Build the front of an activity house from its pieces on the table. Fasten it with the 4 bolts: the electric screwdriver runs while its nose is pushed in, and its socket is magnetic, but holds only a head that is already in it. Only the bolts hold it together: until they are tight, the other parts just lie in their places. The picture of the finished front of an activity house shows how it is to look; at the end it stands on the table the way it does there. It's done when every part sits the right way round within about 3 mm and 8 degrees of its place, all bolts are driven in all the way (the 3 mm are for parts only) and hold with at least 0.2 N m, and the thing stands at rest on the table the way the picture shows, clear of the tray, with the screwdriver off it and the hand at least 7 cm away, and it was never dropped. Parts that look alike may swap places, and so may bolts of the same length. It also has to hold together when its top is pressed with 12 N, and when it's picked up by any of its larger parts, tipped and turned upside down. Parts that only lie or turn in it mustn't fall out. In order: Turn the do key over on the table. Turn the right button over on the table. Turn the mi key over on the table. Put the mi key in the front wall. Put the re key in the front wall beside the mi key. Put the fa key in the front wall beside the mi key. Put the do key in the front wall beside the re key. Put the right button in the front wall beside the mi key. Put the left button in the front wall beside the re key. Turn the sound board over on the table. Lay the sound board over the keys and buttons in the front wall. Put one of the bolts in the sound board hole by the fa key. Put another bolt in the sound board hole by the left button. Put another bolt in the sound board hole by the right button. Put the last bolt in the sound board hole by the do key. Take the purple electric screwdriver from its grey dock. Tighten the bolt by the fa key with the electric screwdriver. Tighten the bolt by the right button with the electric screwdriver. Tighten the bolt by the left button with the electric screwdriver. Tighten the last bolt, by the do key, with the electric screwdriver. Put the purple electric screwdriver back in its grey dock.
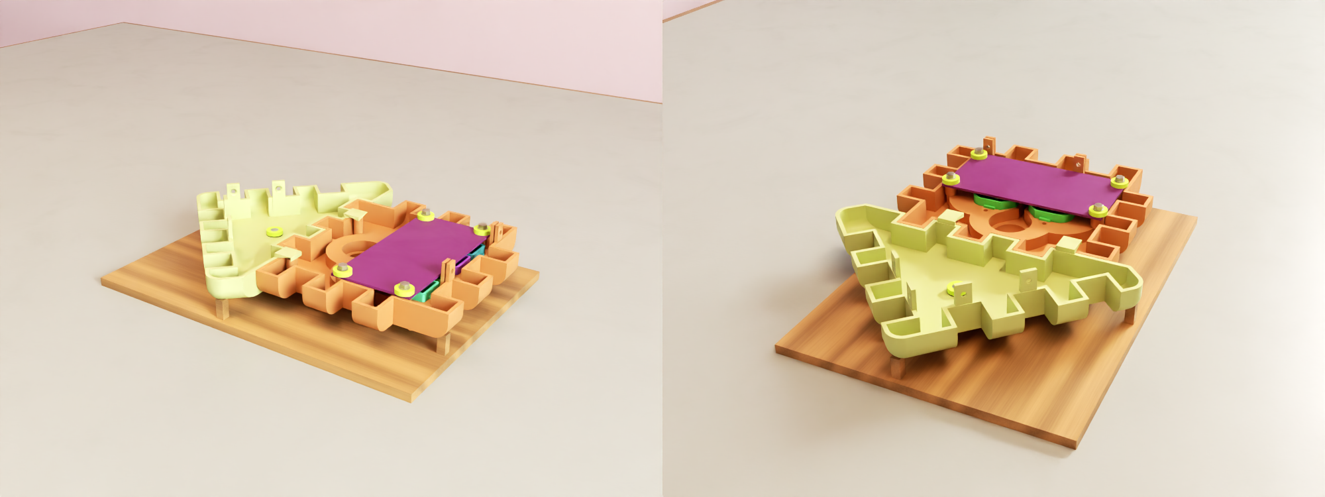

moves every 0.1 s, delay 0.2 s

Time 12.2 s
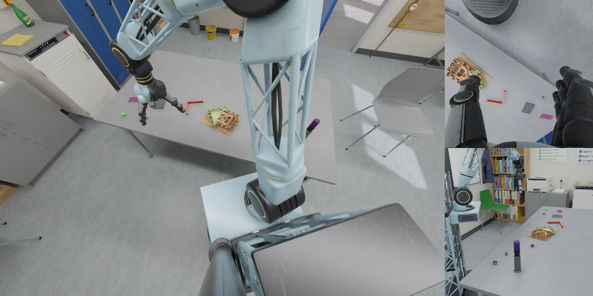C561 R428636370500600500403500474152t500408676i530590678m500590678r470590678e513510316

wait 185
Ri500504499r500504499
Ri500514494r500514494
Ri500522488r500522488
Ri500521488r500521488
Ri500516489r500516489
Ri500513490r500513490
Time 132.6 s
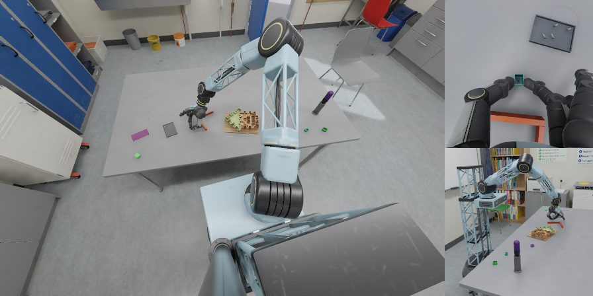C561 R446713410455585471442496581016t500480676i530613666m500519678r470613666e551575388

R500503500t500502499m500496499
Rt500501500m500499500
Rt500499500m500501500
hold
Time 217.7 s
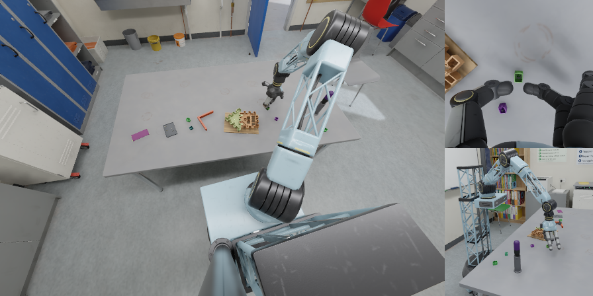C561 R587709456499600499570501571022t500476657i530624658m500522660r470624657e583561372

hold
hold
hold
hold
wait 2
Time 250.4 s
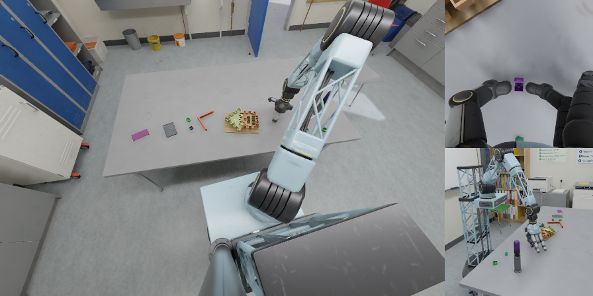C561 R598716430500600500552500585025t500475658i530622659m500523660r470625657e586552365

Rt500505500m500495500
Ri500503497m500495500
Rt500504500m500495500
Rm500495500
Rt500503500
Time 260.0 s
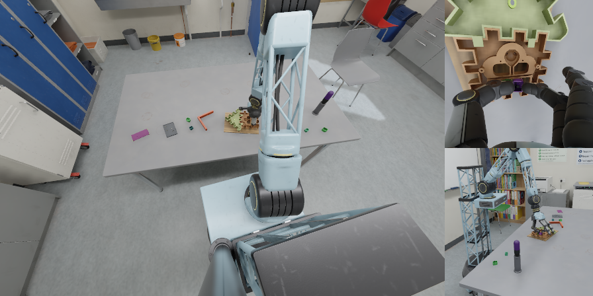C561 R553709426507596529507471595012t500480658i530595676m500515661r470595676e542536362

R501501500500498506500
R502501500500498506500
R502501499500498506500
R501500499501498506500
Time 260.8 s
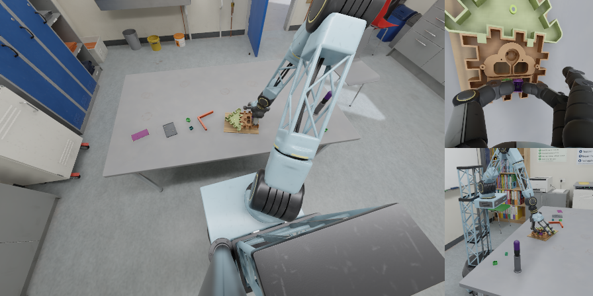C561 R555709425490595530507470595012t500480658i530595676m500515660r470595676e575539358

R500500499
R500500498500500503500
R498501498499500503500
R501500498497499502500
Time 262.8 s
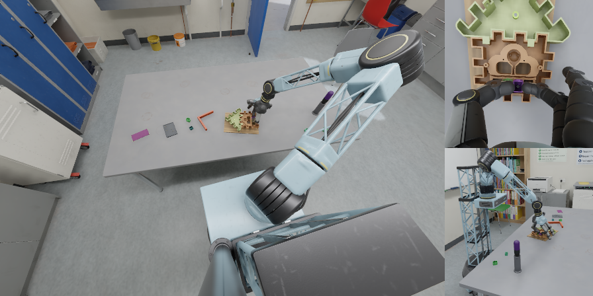C561 R554711426478597503508498600012t500480658i530595676m500515661r470595676e617566352

hold
hold
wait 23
R500500501499499501500
R500500501497499501500
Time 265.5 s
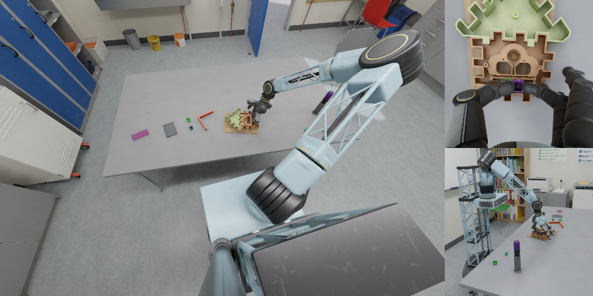C561 R555711426478597504508498600012t500480658i530595676m500515661r470595676e617565352

R500501501497500502500
R499500501498500501500t500502498m500496498
Rt500501500m500499500
Rt500499500m500501500
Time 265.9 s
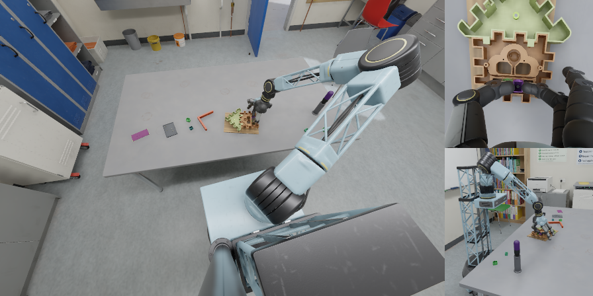C561 R554711426476597500507502600012t500480658i530595676m500515661r470595676e619569352

R500500500
Rt500498500m500502500
Rt500497500i500510495m500505500r500510495
Rt500497500i500517491m500505500r500519489
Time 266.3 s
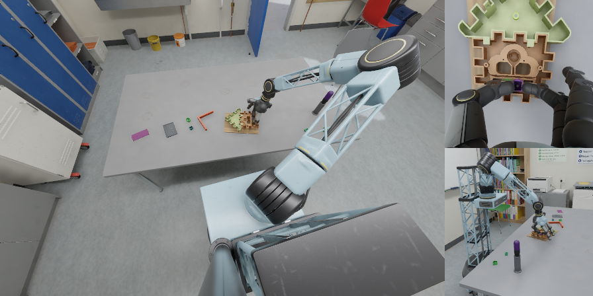C561 R554711426476597500507502600014t500479658i530595676m500516661r470595676e619569352

Rt500498500i500520488r500520488
Ri500516489r500519487
Ri500514489r500513491
Ri500510492r500509493
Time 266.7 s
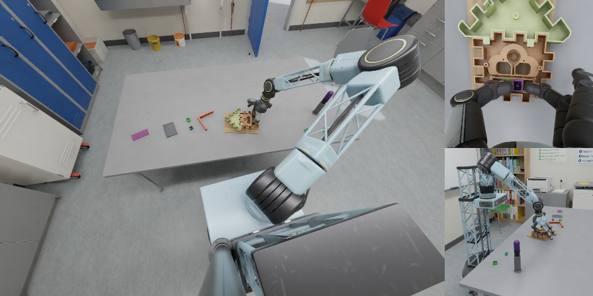C561 R554711426476597500507502600021t500477658i530614665m500521661r470615664e619569352

hold
Ri500504497
Rr500501499
Rr500501499
hold
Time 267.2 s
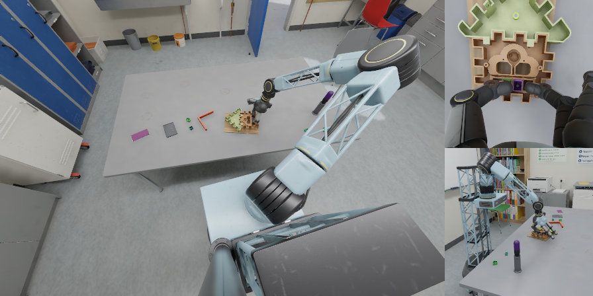C561 R554711426476597500507502600021t500476658i530625657m500521661r470625657e619569352

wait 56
R500499500
R500497499
R501493499499501500500
R504489500499502500500
R510488501498507500500t500499500m500502500
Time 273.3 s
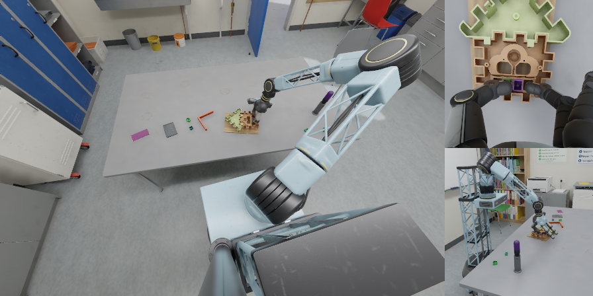C561 R555709426476597499508503600021t500476658i530625657m500521661r470625657e619568352

R518489500497514499500e502490490
R527492500495520498500
R534496500494526497500t500499500m500501499
R538499499494529497500
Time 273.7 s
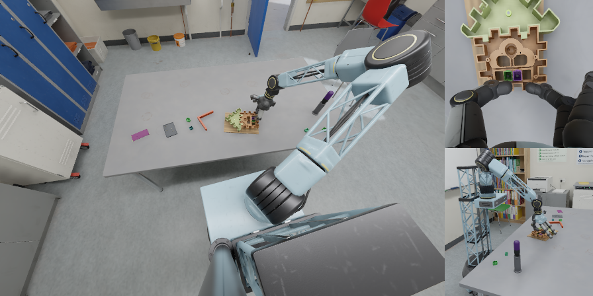C561 R562705426477597499527507596024t500476658i530625657m500523661r470625657e619563348

R539501497494530497500e498490493
R541502496494531497500
R540503494494531497500
R540503493495531496500e495490495
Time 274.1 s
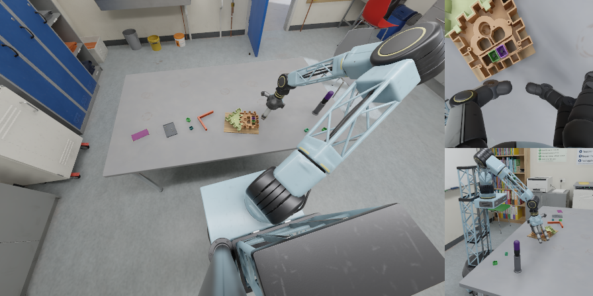C561 R579705425481598500567513573024t500475658i530625657m500523660r470625657e618558345

R541503493495531496500
R541504492495530496500
R539503492496530496500
R539502491496531496500e496492497
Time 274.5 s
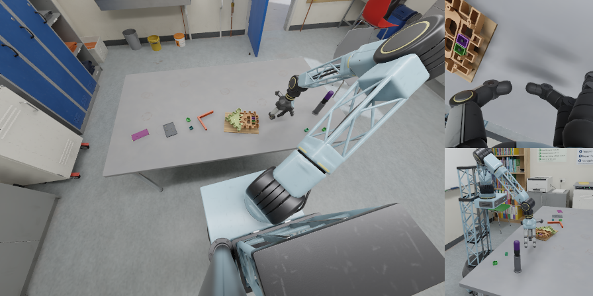C561 R597706422486599500593514533025t500475658i530625657m500523660r470625657e616554343

R541501489497531497500
R541501487497531497500
R538500484497531496500
R536501483497531496500
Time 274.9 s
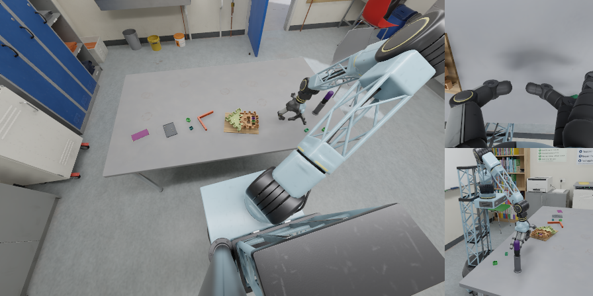C561 R615707417490599500598510485025t500475658i530625657m500523660r470625657e615551341

R538502482498531496500e497494497
R539503481498531496500
R538504480498531497500
R533504482499528497500
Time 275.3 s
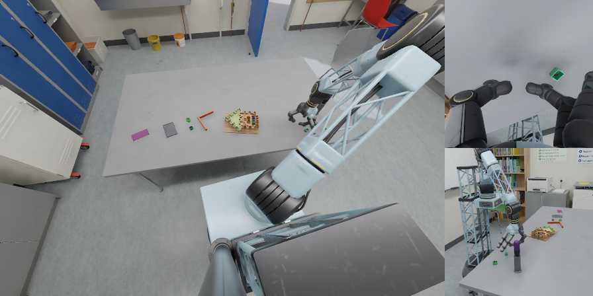C561 R632708409495600500581504441025t500475658i530625657m500523660r470625657e613549340

R528502484499523497500
R519501488499517497500e499498499
R512500493500510498500
R506500496500505499500
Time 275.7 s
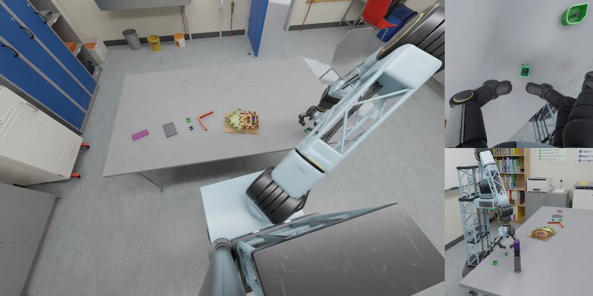C561 R644709402498600500554501416025t500475658i530625657m500523660r470625657e614548340

R502500498
hold
hold
hold
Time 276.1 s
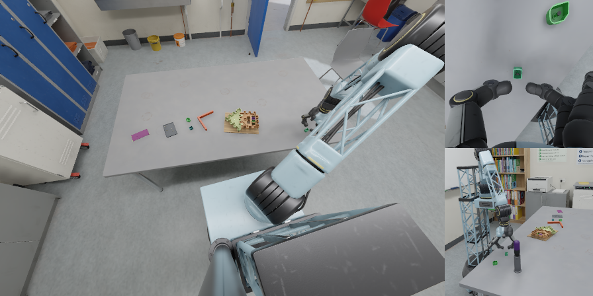C561 R646710401499600500551500414025t500475658i530625657m500523660r470625657e614548339

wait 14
R500500501
R502504502
R504508503
R504512505500500499500
R504513506
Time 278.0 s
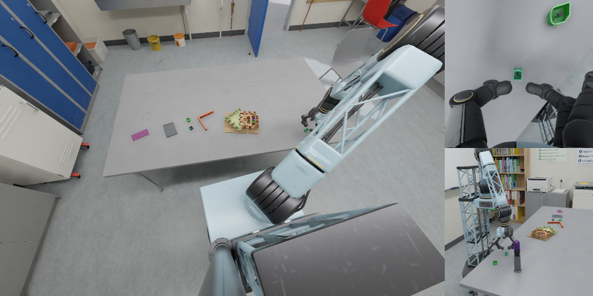C561 R647712402499600500551500414025t500475658i530625657m500523660r470625657e614550341

R502511503
R502508500
hold
R500500500
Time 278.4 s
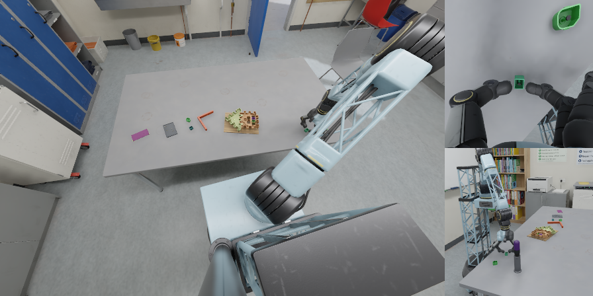C561 R648716403500600499551500414025t500475658i530625657m500523660r470625657e615553344

Rt500502500m500499500
Rt500505500m500495500
hold
Rt500504500m500495500
Rt500503500m500495500
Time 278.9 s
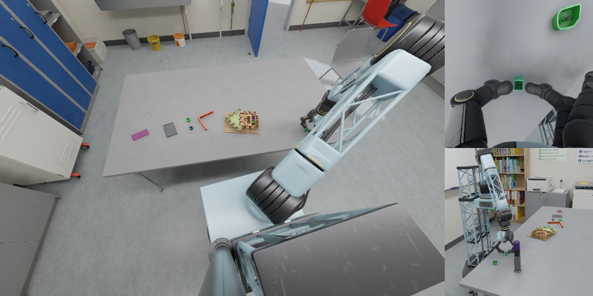C561 R648716403500600500551500414018t500478658i530625657m500520660r470625657e615553344

Rt500503500m500495500
Rt500503500
Rt500499499m500499499
Rt500501498i500496503m500496498r500497503
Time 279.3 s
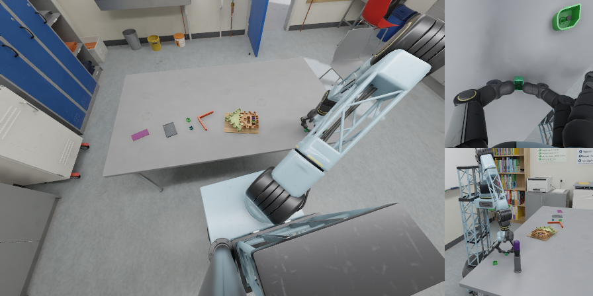C561 R648716403500600500551500414012t500481659i530625657m500516661r470625657e615553344

Rt500502498i500493506m500494497r500493506
Rt500503498i500493506r500493506
Rt500504498i500492506r500492506
Ri500492506r500492506
Ri500492506r500492506
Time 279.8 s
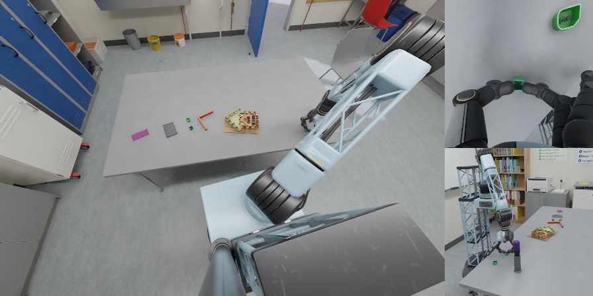C561 R648716403500600500551500414012t500480658i530619662m500515660r470619662e615553344

Ri500492505r500492505
Ri500492505r500492505
Ri500492505r500492505
Ri500492505r500492505
